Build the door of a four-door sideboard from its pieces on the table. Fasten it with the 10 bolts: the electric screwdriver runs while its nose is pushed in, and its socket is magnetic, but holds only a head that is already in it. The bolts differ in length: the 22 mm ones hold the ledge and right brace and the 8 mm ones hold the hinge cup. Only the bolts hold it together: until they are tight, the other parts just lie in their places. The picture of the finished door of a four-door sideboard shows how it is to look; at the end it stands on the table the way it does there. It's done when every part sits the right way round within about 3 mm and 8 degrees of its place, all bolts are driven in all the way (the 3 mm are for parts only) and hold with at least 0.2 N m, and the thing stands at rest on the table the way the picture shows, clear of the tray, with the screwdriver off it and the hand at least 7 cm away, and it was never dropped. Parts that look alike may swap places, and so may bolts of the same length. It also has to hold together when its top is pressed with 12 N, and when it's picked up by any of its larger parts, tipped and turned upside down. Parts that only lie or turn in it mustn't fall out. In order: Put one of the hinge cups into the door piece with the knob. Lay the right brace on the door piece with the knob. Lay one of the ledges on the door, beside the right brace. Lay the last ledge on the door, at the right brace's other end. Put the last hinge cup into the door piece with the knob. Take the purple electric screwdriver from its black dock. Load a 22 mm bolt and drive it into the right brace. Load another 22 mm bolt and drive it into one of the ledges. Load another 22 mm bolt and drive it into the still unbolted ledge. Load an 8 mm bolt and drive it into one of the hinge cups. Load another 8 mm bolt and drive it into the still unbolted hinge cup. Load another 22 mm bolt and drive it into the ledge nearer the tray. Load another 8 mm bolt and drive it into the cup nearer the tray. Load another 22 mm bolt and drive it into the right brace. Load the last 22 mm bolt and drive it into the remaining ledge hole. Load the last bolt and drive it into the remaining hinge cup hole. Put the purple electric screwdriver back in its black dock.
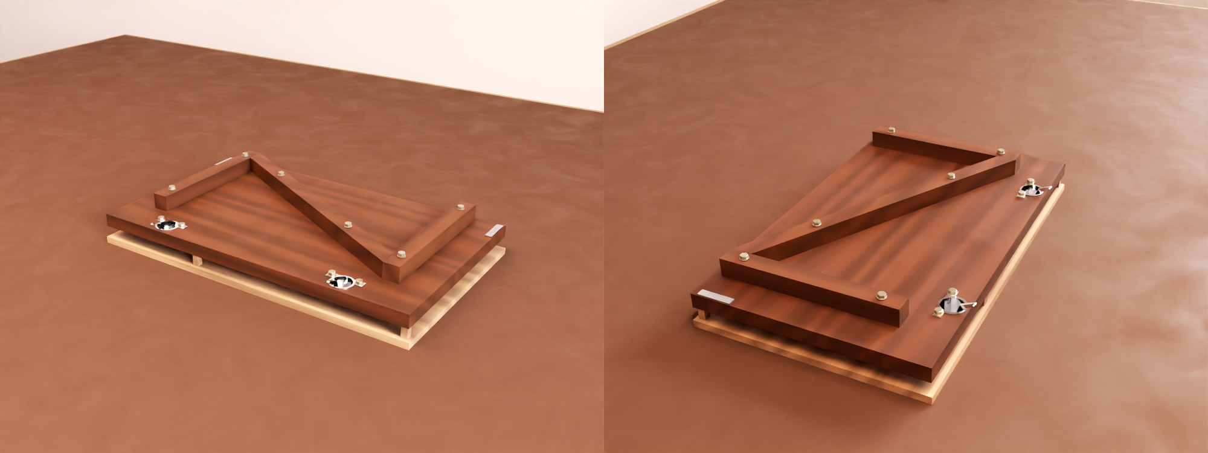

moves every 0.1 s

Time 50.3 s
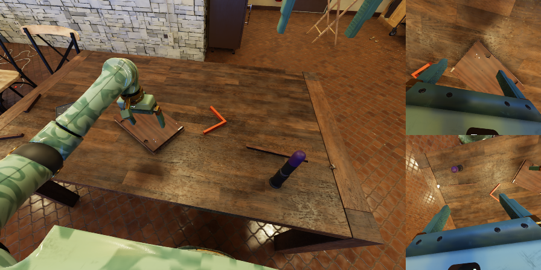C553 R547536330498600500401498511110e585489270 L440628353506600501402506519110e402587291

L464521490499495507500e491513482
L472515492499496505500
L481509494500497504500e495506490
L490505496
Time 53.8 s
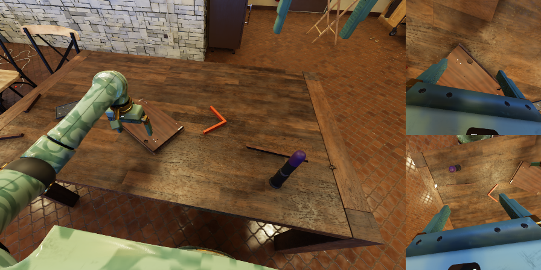C553 R545537331495600501401495509110e585490271 L429634350499600500401499514110e399592284

R486507504502497508500e503506504
R482508506502496510500
R477508507503496512500e504509506
R473508507503496514500
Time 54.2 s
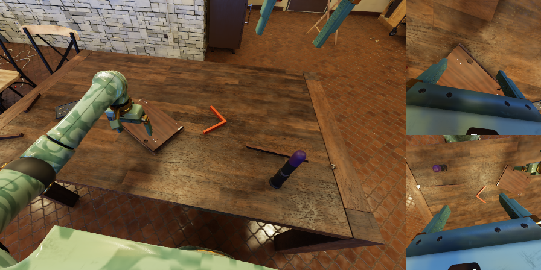C553 R536541334480598504402480503110e586493273 L429634350499600500401499514110e398592284

R469507507504496516500e506512507
R465505507504497519500e507513507
R462501508504498522500e508515507
R460498508504499524500
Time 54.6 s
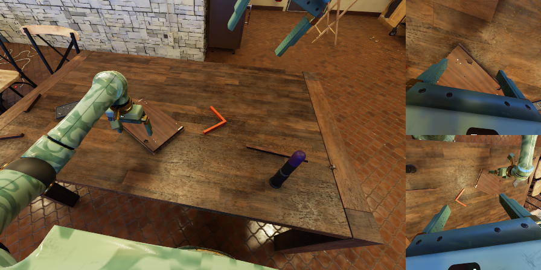C553 R521543338453588508412453497110e589499276 L429634350499600500401499514110e399592284

R459493509504501526500e509519507
R460486510504504529500
R462479511502506531500e510521506
R466473513501508533500e510522505
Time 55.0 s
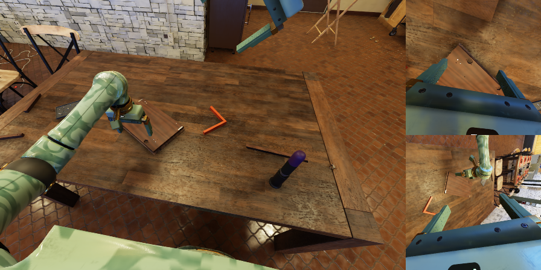C553 R503537342421560515439421500110e592508280 L429634350499600500401499514110e399592284

R472467516500511535500e510524505
R481462520498514536500e511525504
R493458526496518537500e511525503
R506458531494521537500e511525502
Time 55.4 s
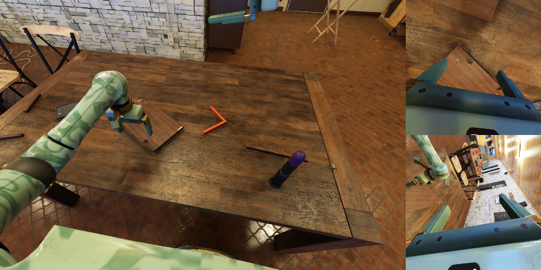C553 R496521352407515533488401512110e596517282 L429634350499600500401499514110e399592284

R519463536491523536500
R531471541488525533500
R542485543484527530500
R549499542481529526500e508518498
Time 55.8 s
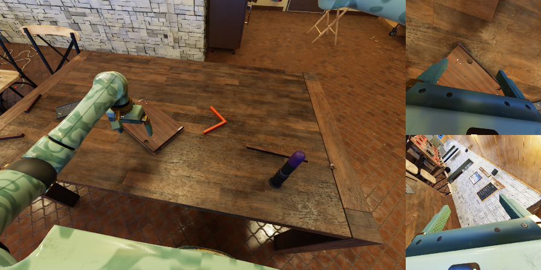C553 R509511370426486566540412526110e599527282 L429635350499600500401499514110e399592284

R552515538478529521500e507520498
R554534533473528517500e507521498
R552547524470525514500e507521497
R547559513468522510500e507520497
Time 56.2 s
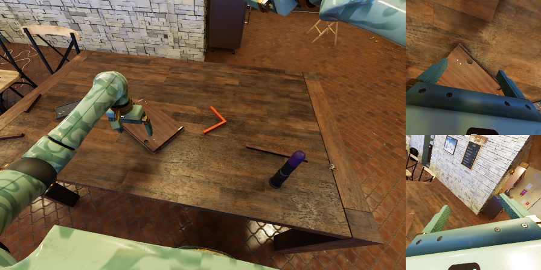C553 R531526383459505591570438535110e602535281 L429634350499600500401499514110e399592284

R542565501466519506500e506518496
R538570489464516503500e506519496
R536569478463513501500e506517495
R534567470463509498500e507517494
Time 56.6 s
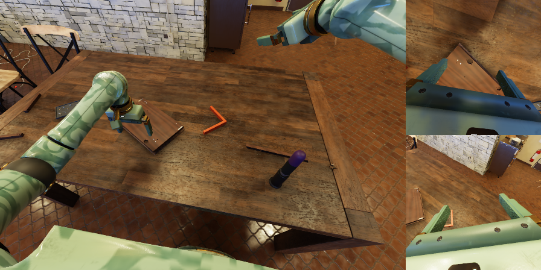C553 R547555377477551583581462545110e606543278 L429634350499600500401499514110e399592284

R534558464466506497500e507516492
R536551460468505496500e508516491
R537542459471503495500e507514491
R539536460474502495500e507515490
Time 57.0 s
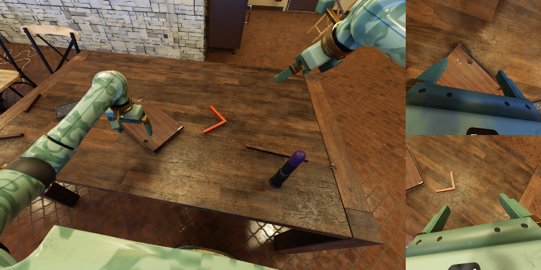C553 R562576361486583554582479553110e610551274 L429634350499600500401499514110e399592284

R540528461476501495500e507513489
R540523462479500494500e507512489
R539518465481498495500e507510490
R537515468483498495500e507509490
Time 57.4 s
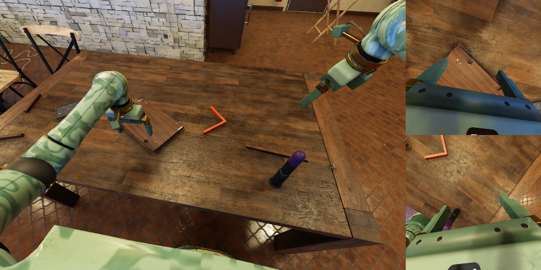C553 R579585346492596528580490559110e613556269 L429634350499600500401499514110e399592284

R535512470486497495500e506508490
R532510472488497496500e505507490
R529507475489496496500e505506492
R526506478490496496500e504505493
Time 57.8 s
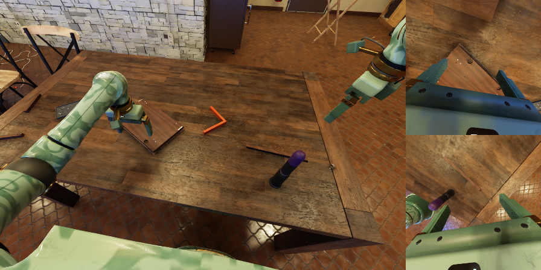C553 R592589335496599511576496564110e616559265 L429634350499600500401499514110e399592284

R523505482492497497500e504505493
R520503485494497498500
R517503487495497498500e503503495
R513501490496497498500
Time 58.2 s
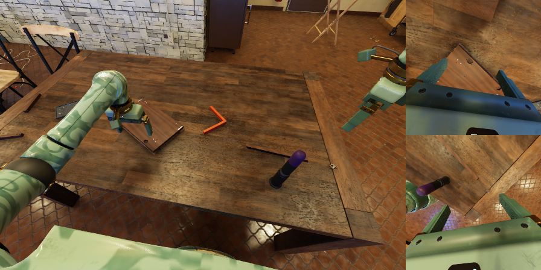C553 R601590328499600503573499568110e618561261 L429634350499600500401499514110e398592284

R509501493e500503497
R506500495499499499500
hold
hold
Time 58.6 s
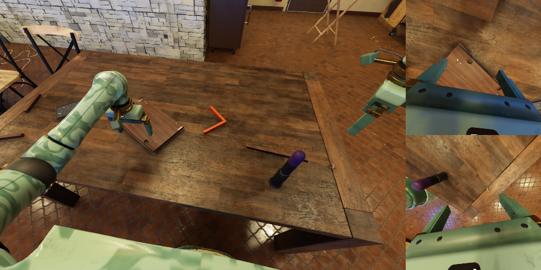C553 R603591327500600501572499569110e618562260 L429634350499600500401499514110e399592284

hold
hold
hold
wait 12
R500500500500502500500
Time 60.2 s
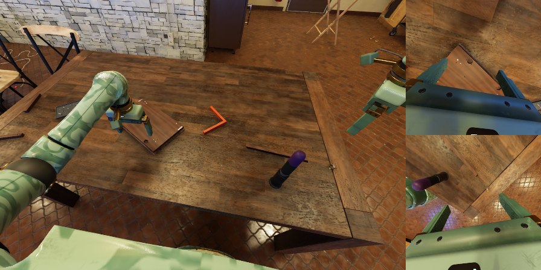C553 R603591327500600501572499569110e618562260 L429634350499600500401499514110e399592284

R501500501500505500500
R501500501500509500500
R501500502501512500500e498503501
R502501503501514500500
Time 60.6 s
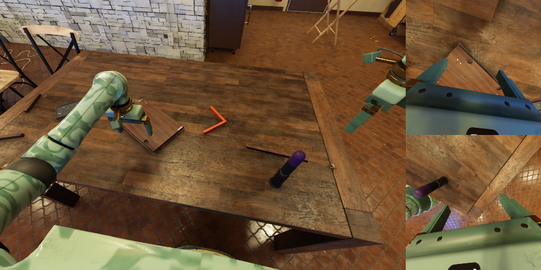C553 R603592328500600502582499558110e618562261 L429634350499600500401499514110e399592284

R502502503501517501500e498504501
R502502504502521501500
R503502504502524500500e498505501
R504502504501527501500
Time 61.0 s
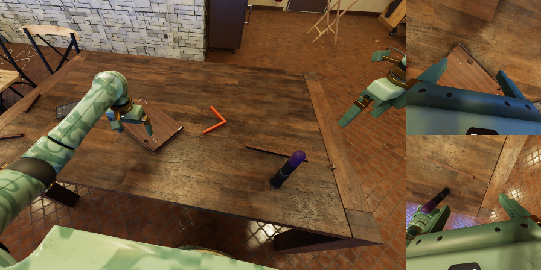C553 R604593331500600503596499528110e617564261 L429634350499600500401499514110e399592284

R503503505502530501500e497506502
R504503506502532501500e496507502
R504504506502534502500e495507502
R505504506502537503500e496506502
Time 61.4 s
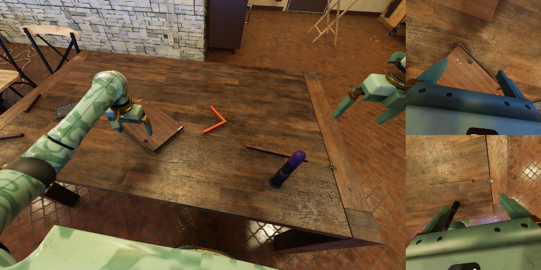C553 R607594334500600506598502478110e615566262 L429634350499600500401499514110e399592284

R506505505502540503500e496507502
R506507505501542503500e496507502
R506507506501544503500e495507502
R507507505501545504500e495508501
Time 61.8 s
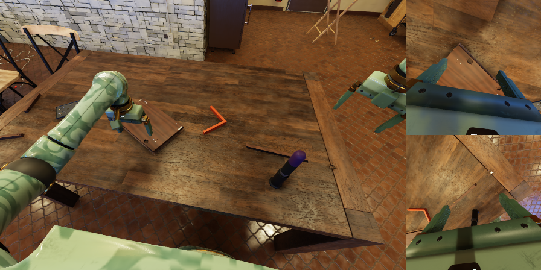C553 R610597337499600508564507424110e613569263 L429634350499600500401499514110e399592284

R507508505502547504500e495508501
R507509504501548504500e495508501
R508510504501550505500e495508501
R508511503501551506500e494509501
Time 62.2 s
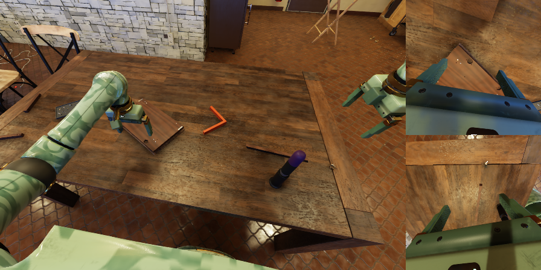C553 R615602339498599510496510401110e611572263 L429634350499600500401499514110e399592284

R509512502500551506500e494509501
R509513501500552506500e494509501
R508514501500553506500e494509500
R508515500499553506500e494509500
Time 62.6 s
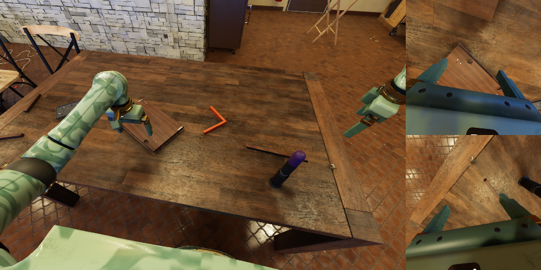C553 R619608338497599511425505434110e608576263 L429634350499600500401499514110e399592284

R509515499499552506500e494509500
R509516498499552505500
R508516497499552505500e494509499
R508517496499551505500
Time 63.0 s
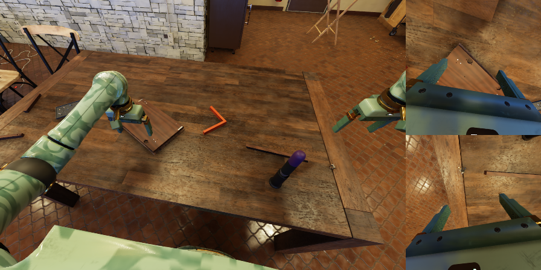C553 R623615336497599511400497506110e606580263 L429634350499600500401499514110e399592284

R508518496499550505500e493510499
R508517495499549505500
R506518494498547505500e493509499
R507517494498546504500
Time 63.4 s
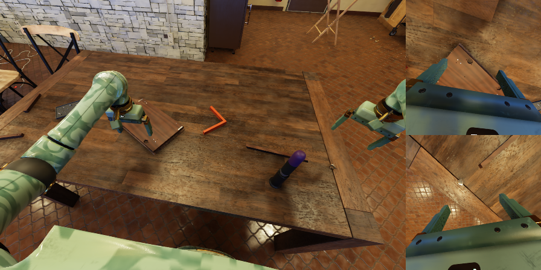C553 R625623334498599510430491571110e603583263 L429634350499600500401499514110e399592284

R506517493498544503500
R505517492498542503500
R505517492498540503500e493509498
R505516492498538502500
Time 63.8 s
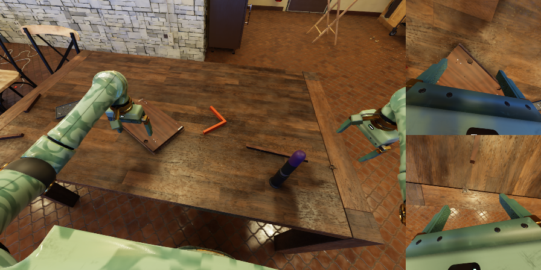C553 R626630331498600507486492599110e601586262 L429634350499600500401499514110e399592284

R503516492498536501500
R503514492498533501500
R503513492498531501500
R502513493498528501500
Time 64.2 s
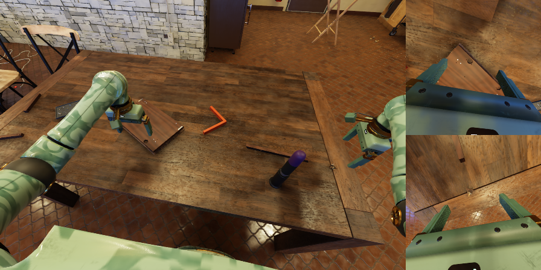C553 R627637328500600504535496594110e599589262 L429634350499600500401499514110e399592284

R502512493499525501500
R502509494499522500500
R501508494499519500500
R501507495499515500500
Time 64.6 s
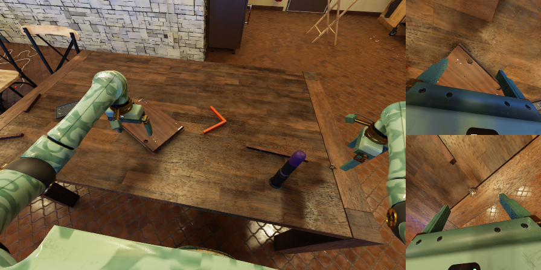C553 R628641326500600502563498578110e598591261 L429634350499600500401499514110e399592284

R501506496499512500500
R500504497499510500500
R500503497499507500500
hold
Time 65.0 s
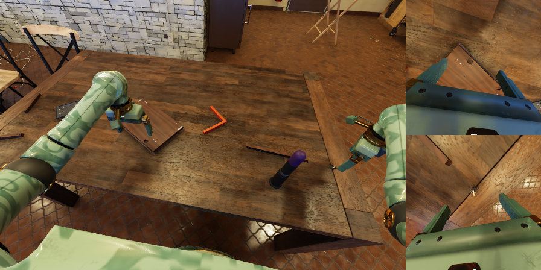C553 R628643325500600501572499569110e597592261 L429634350499600500401499514110e399592284

hold
hold
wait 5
R500500500500500500495
R501504499
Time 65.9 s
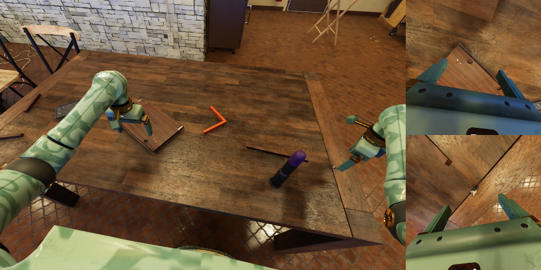C553 R628643325500600501572499569105e597592261 L429634350499600500401499514110e399592284

R501510499500501500495
R501518499
R501524499501500499495
R501525499501500499500
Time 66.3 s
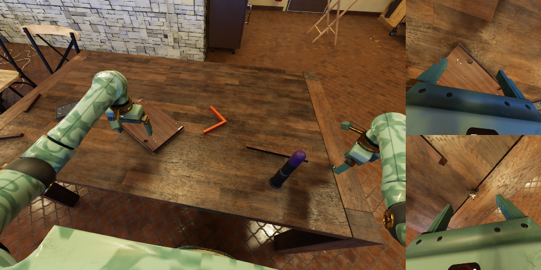C553 R628652325501600501573499569096e597592260 L429634350499600500401499514110e399592284

R501523499500501500495
R500518499
R500513499500500500495
R500509499
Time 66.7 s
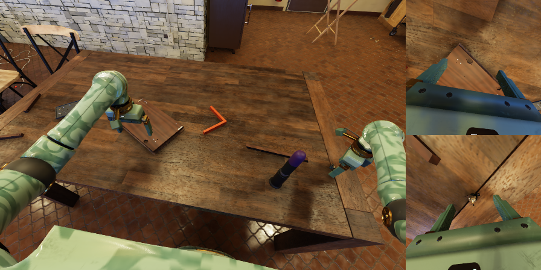C553 R628659325500600501573500568086e596591262 L429634350499600500401499514110e399592284

R500505500501500500495
R499502500
R499500499500500499495
hold
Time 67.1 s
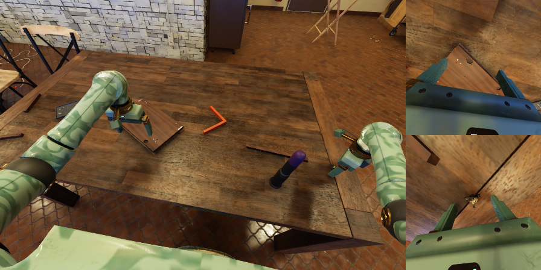C553 R628660325501600501573499568076e596591262 L429634350499600500401499514110e399592284

R500500500500500500495
hold
R500499500500500500495
hold
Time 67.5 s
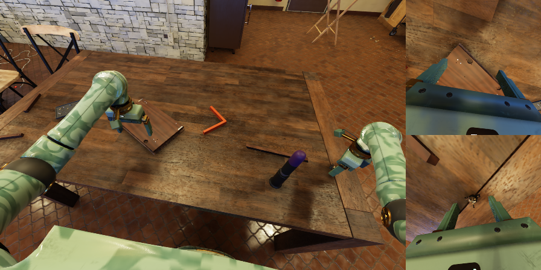C553 R628660325501600501573499568066e596591262 L429634350499600500401499514110e399592284

R500499499500500500495
hold
R500500500500500500495
R500500500
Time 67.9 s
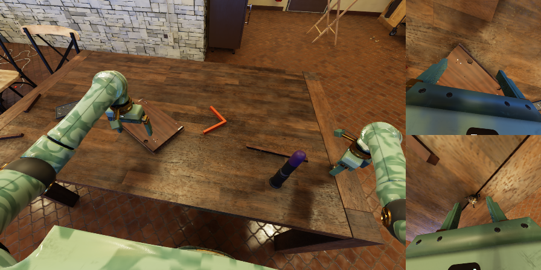C553 R628660325501600501573499568056e596591262 L429634350499600500401499514110e399592284

R500500500500500500495
hold
R500499500500500500495
hold
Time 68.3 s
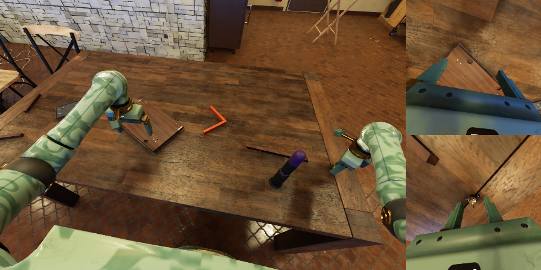C553 R628660325501600501573499568046e596591262 L429634350499600500401499514110e399592284

R500499499500500500495
hold
R500500499501500500495
hold
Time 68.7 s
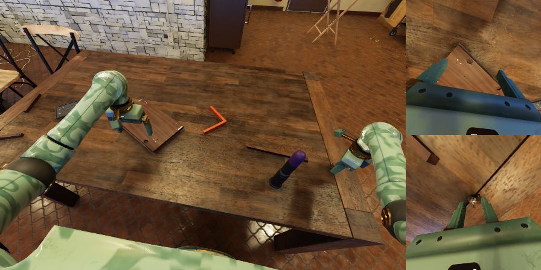C553 R628660324501600502573498568036e596592262 L429634350499600500401499514110e399592284

R500500500500500500495
R500499500
R500499500500500500495
hold
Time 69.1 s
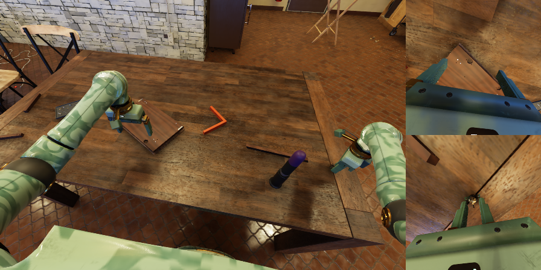C553 R628660325501600501573499568026e596591262 L429634350499600500401499514110e399592284

R500500499500500500495
hold
R500499500500500500495
hold
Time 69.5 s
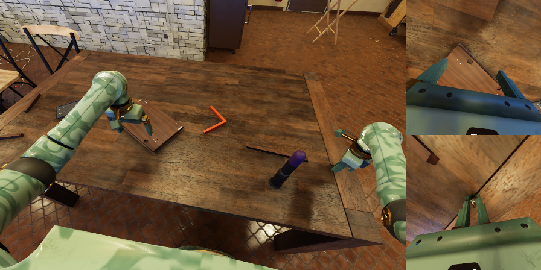C553 R628660325501600501573499568016e596591262 L429634350499600500401499514110e399592284

R500500500500500500495
hold
R499499500500500500497
hold
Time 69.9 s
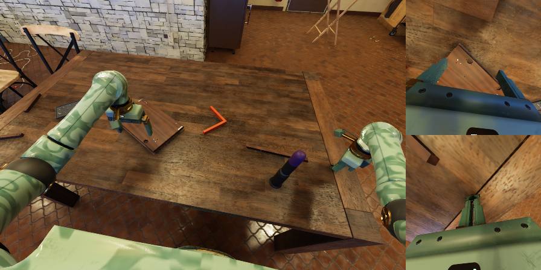C553 R628660325501600501573499568005e596591262 L429634350499600500401499514110e399592284

R500500499500500500497
hold
hold
hold
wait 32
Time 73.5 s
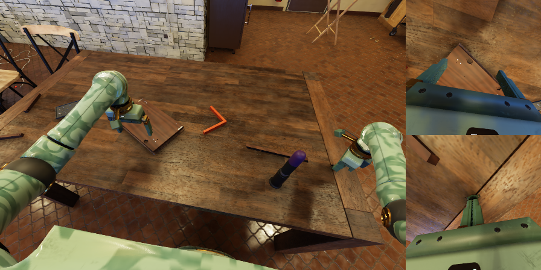C553 R628660325501600501573499568001e596591262 L429634350499600500401499514110e399592284

hold
R500500500
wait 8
R500499500
R500496500
R500491499500499500500
R501485498500497500500
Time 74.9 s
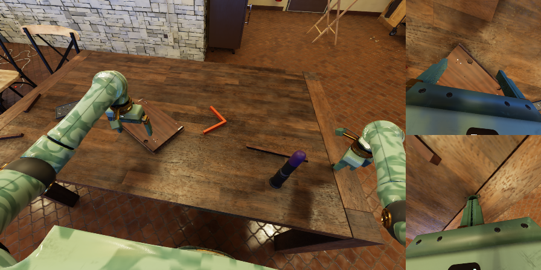C553 R628658324501600501572499569001e596592261 L429634350499600500401499514110e399592284

R500482499500493500500
R499484499499486501500
R497489498499478501500
R497492498499472501500
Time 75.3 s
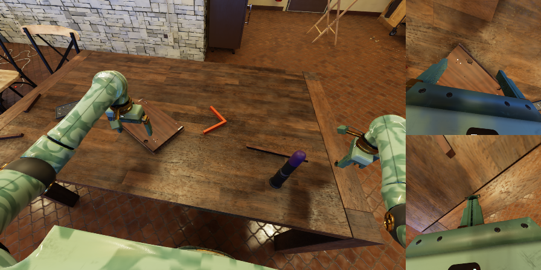C553 R628652324500600501553500585001e597592260 L429634350499600500401499514110e399592284

R496494497499470502500
R497494497499469502500
R497495497499468502500
R497495498499468502500
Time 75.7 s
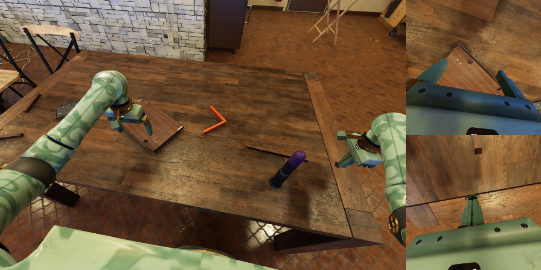C553 R627650322497600499507502600001e598592259 L429634350499600500401499514110e399592284

R497495498499468502500
R497495497500468503500
R497495497500468503500
R497495497500469503500
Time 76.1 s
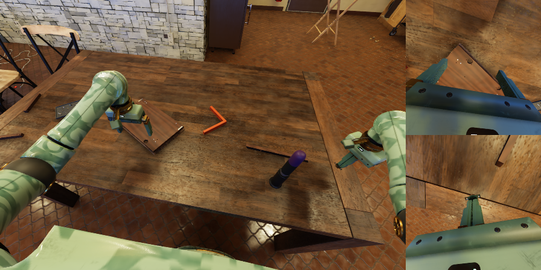C553 R626648321495600497460501592001e600591258 L429634350499600500401499514110e399592284

R497494498500469503500
R497494498500468503500
R497495498500468503500
R497495498500468503500
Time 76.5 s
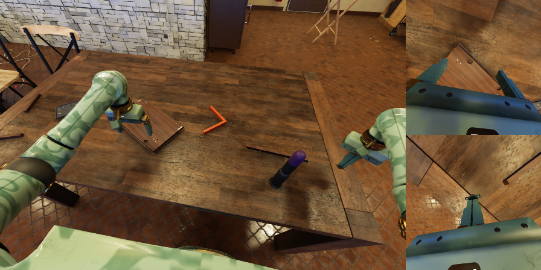C553 R626645320493600494422498563001e601590258 L429634350499600500401499514110e399592284

R497494498500468503500
R497494497501469504500
R498494497501469504500
R498495497501469504500
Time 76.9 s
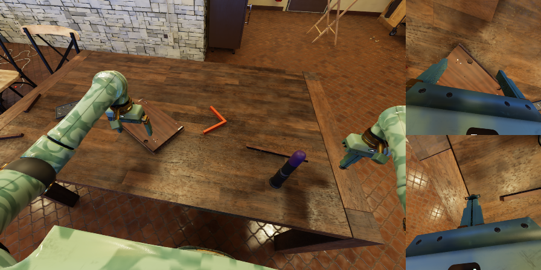C553 R626643319491599491402493520001e602590257 L429634350499600500401499514110e399592284

R497495497501468504500
R497495497501468504500
R497495497501469505500
R498494498501469505500
